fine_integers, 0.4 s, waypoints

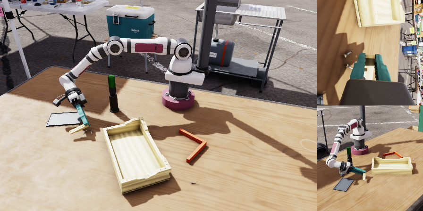R 366 -316 50, 59 69 -43, 51 9 85, 15. Camera 1044 201 688, -79 -23 -56, -29 96 2
36648,-31582,4961,12433,21668,15570,1542

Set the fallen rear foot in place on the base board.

38359,-28491,6942,7139,21792,13981,0
